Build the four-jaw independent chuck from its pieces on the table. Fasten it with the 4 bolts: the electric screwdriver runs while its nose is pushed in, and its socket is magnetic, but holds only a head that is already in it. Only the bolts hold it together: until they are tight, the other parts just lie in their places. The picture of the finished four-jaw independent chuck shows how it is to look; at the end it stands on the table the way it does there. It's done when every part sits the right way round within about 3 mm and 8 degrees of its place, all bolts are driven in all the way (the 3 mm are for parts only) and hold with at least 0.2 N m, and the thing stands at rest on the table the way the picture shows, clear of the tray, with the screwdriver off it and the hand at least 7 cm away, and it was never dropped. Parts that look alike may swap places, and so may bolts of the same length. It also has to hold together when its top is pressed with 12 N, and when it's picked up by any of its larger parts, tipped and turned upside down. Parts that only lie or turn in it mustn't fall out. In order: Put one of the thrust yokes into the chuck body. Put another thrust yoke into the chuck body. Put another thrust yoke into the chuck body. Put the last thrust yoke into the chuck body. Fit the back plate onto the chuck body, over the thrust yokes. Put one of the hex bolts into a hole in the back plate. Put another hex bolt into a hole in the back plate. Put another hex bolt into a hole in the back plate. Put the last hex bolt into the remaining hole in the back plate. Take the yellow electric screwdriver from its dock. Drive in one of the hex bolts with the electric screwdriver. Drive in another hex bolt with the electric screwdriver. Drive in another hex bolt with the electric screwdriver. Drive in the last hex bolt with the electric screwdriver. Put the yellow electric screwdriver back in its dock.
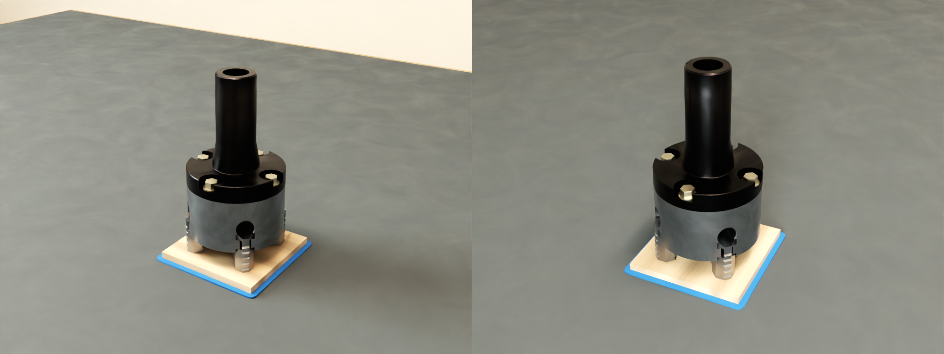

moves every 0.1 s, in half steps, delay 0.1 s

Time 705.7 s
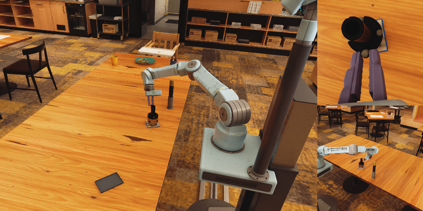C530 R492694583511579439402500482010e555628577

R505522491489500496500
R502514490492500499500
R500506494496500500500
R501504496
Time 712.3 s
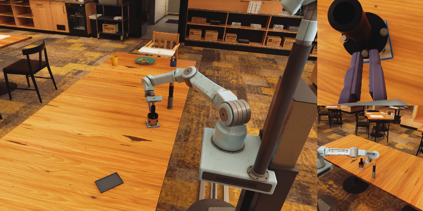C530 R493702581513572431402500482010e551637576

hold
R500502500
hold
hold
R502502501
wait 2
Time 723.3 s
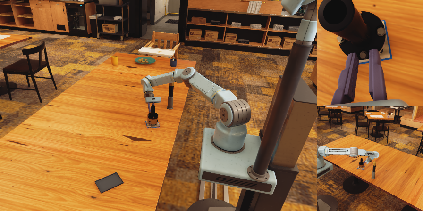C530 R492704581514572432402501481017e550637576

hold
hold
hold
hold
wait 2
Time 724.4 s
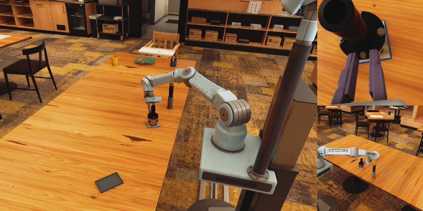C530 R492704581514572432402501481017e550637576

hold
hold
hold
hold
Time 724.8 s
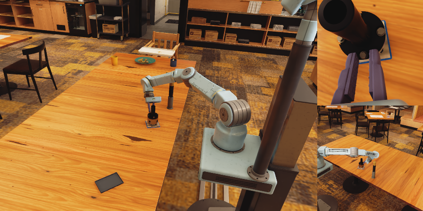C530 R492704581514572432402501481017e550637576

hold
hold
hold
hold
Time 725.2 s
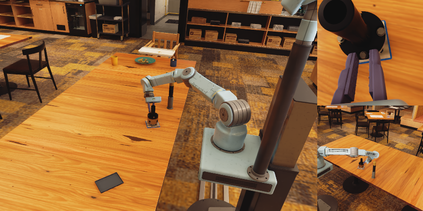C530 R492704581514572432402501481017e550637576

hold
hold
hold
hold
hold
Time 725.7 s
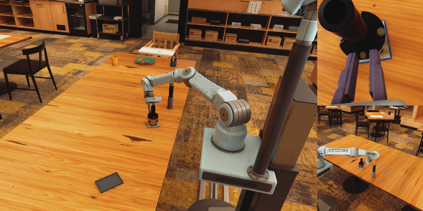C530 R492704581514572432402501481017e550637576

hold
hold
hold
hold
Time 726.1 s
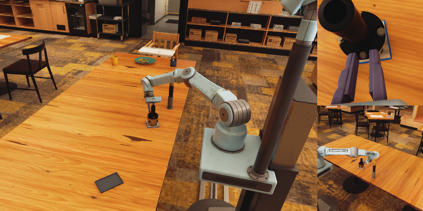C530 R492704581514572432402501481017e550637576

hold
hold
hold
hold
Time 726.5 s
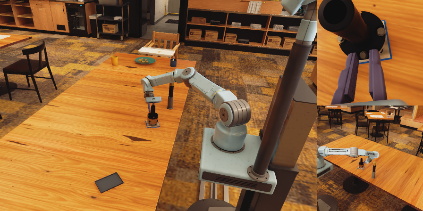C530 R492704581514572432402501481017e550637576

hold
hold
hold
hold
hold
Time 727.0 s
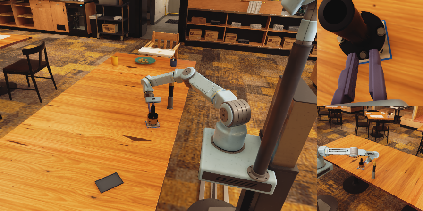C530 R492704581514572432402501481017e550637576

hold
hold
hold
hold
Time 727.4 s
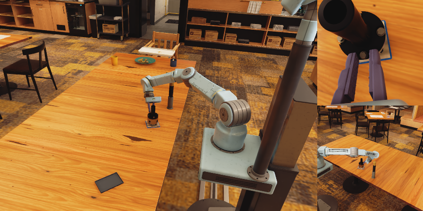C530 R492704581514572432402501481017e550637576

hold
hold
hold
hold
hold
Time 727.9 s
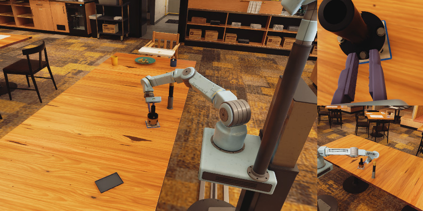C530 R492704581514572432402501481017e550637576

hold
hold
hold
hold
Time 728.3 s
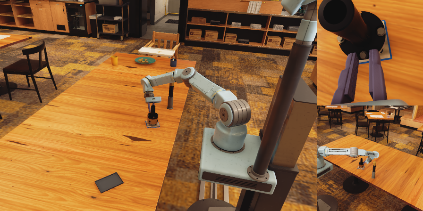C530 R492704581514572432402501481017e550637576

hold
hold
hold
hold
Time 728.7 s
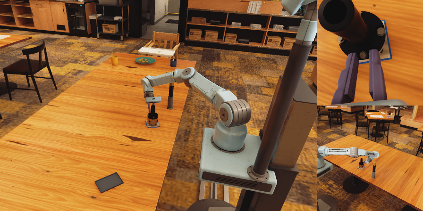C530 R492704581514572432402501481017e550637576

hold
hold
hold
hold
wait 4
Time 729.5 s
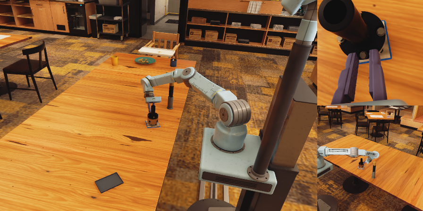C530 R492704581514572432402501481017e550637576

hold
hold
hold
hold
hold
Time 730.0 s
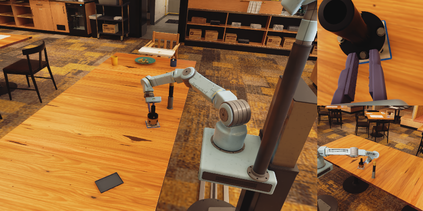C530 R492704581514572432402501481017e550637576

hold
hold
hold
hold
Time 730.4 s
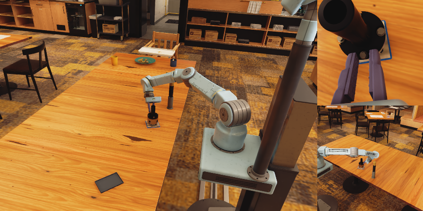C530 R492704581514572432402501481017e550637576

hold
hold
hold
hold
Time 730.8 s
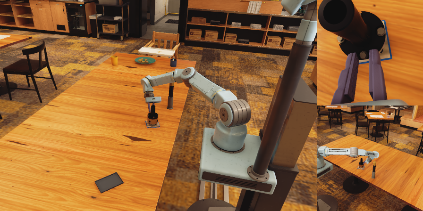C530 R492704581514572432402501481017e550637576

hold
hold
hold
hold
hold
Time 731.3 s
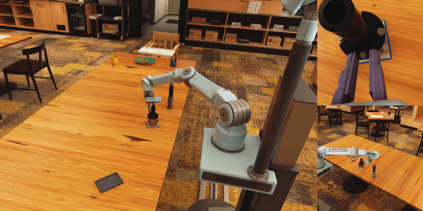C530 R492704581514572432402501481017e550637576

hold
hold
hold
hold
hold
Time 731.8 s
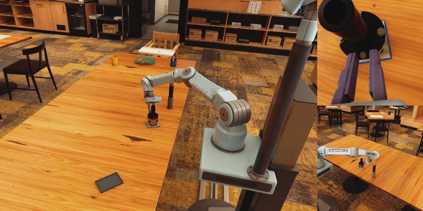C530 R492704581514572432402501481017e550637576

hold
hold
hold
hold
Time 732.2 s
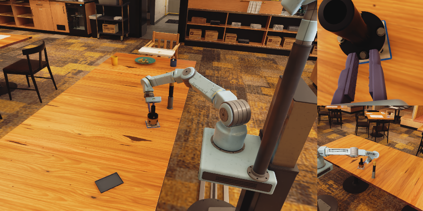C530 R492704581514572432402501481017e550637576

hold
hold
hold
hold
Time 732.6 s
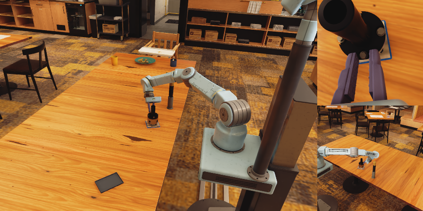C530 R492704581514572432402501481017e550637576

hold
hold
hold
hold
hold
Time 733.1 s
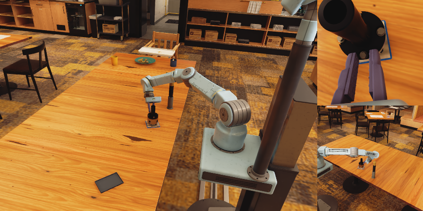C530 R492704581514572432402501481017e550637576

hold
hold
hold
hold
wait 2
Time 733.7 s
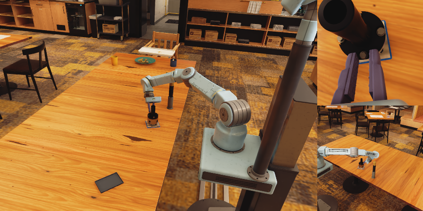C530 R492704581514572432402501481017e550637576

hold
hold
hold
hold
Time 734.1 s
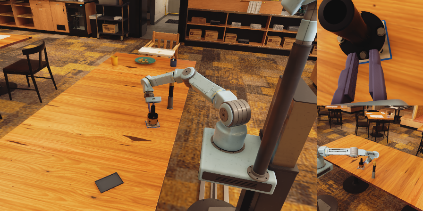C530 R492704581514572432402501481017e550637576

hold
hold
hold
hold
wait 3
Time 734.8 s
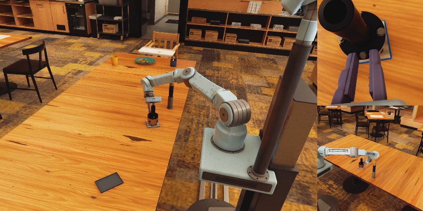C530 R492704581514572432402501481017e550637576

hold
hold
hold
hold
hold
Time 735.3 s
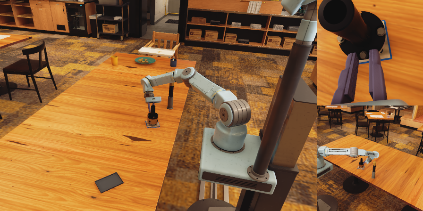C530 R492704581514572432402501481017e550637576

hold
hold
hold
hold
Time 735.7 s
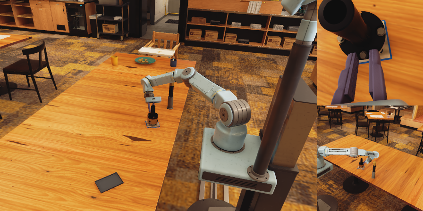C530 R492704581514572432402501481017e550637576

hold
hold
hold
hold
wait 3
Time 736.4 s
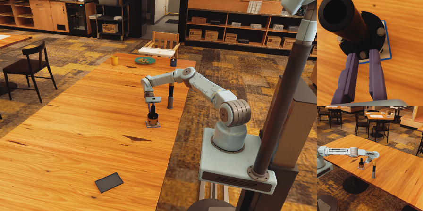C530 R492704581514572432402501481017e550637576

hold
hold
hold
hold
hold
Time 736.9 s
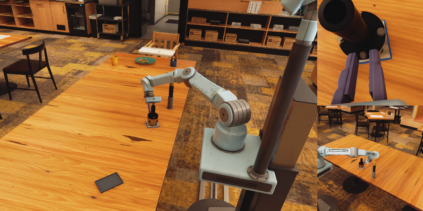C530 R492704581514572432402501481017e550637576

hold
hold
hold
hold
hold
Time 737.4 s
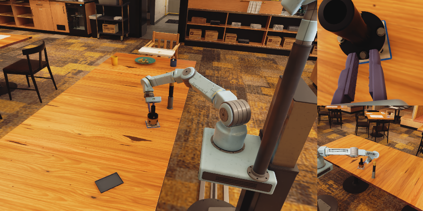C530 R492704581514572432402501481017e550637576

hold
hold
hold
hold
hold
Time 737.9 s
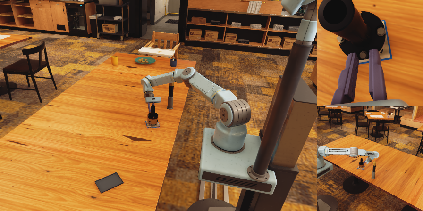C530 R492704581514572432402501481017e550637576

hold
hold
hold
hold
hold
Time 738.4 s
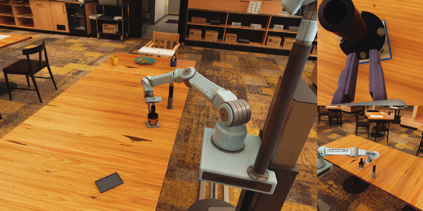C530 R492704581514572432402501481017e550637576

hold
hold
hold
hold
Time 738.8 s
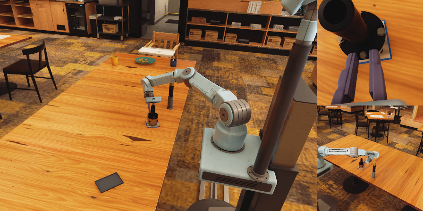C530 R492704581514572432402501481017e550637576

hold
hold
hold
hold
hold
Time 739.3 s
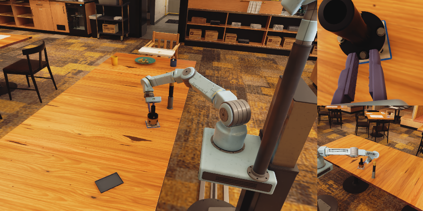C530 R492704581514572432402501481017e550637576

hold
hold
hold
hold
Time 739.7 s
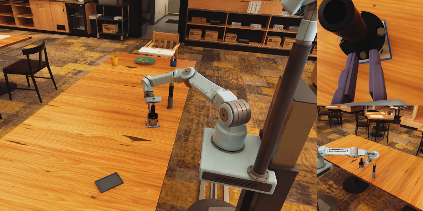C530 R492704581514572432402501481017e550637576

hold
hold
hold
hold
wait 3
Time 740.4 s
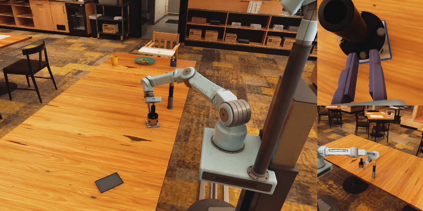C530 R492704581514572432402501481017e550637576

R500496500
R500488500502498501500
R500472500504496501500
R500458500504494501500
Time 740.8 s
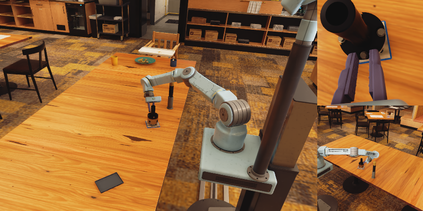C530 R492703581514572432402501481017e550636576

R503442499506490502500
R503430497508488503540e511442498
R508418501509486503540
R512408509513482505540
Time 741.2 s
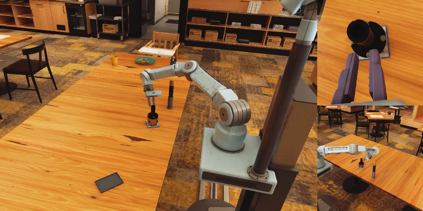C530 R493690581517575436403500474017e551626575

R516404514515480506532e511422483
R523404519515478506500
R530410528515476506500
R534418534516474508500e521434482
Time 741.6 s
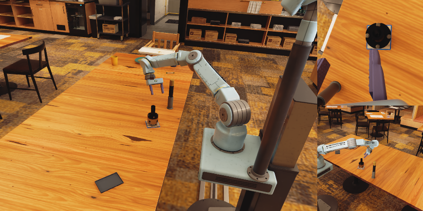C530 R496670584522582448408500460060e554608572

R544436544516474508500
R553456554516476510500
R559478560516476510500
R569494568516474510500e555482507
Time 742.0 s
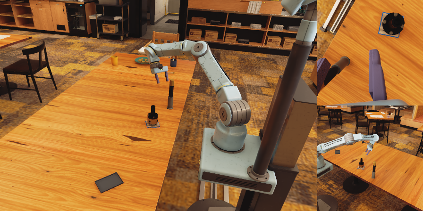C530 R506655593525589463418500443060e561596569

R569506568513476511500
R568514570512476513500
R558516557511480510500
R549518546510484508500
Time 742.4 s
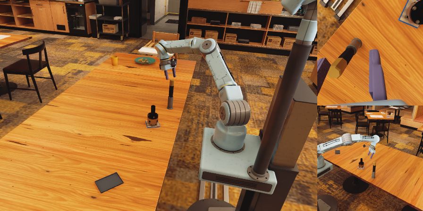C530 R521656608522595477430499429060e573593571

R536516535508488507500
R521510523504492506500e523510508
R508506512
hold
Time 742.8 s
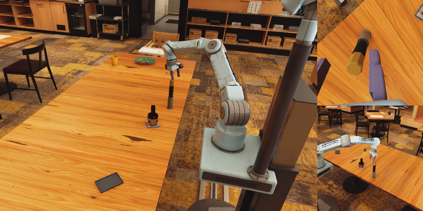C530 R529659616519597484438500422060e580594572

hold
hold
R500500500500498500500
hold
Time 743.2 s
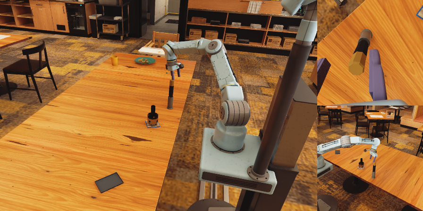C530 R529659617519597484438500422060e580595573

hold
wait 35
R500500500500500500492
R497504503501504498500
R493508506499510497500
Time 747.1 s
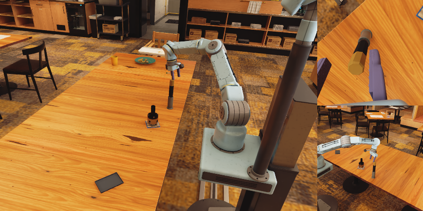C530 R529659617519597485438500422052e580595573

R489514513495520496500
R488520521494528493500
R485526524494532493500
R484528522492532493490
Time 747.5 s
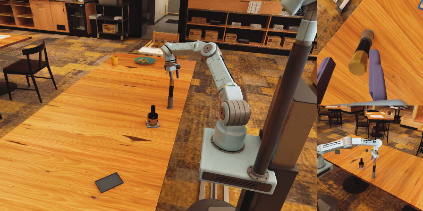C530 R527663620520596478426500433052e575600574

R489532517493524495500
R493540514497516497500
R498544512
R497542508
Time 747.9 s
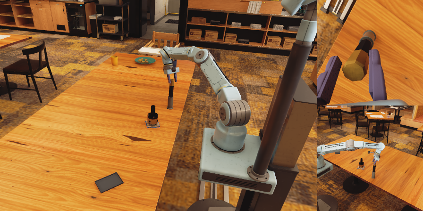C530 R525671624519594471416500446042e567610576

R498534506500500500500
R498526506
R500514504
R507504505
